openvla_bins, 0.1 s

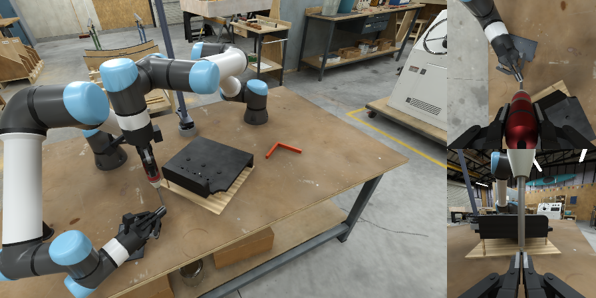R -221 222 768, 59 -50 63, 81 34 -48, 3. L -217 50 655, 4 78 62, -47 -54 70, 37. Camera 724, -5 -78 -63

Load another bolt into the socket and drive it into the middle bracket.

128 127 127 129 129 127 10 128 128 128 128 128 128 81
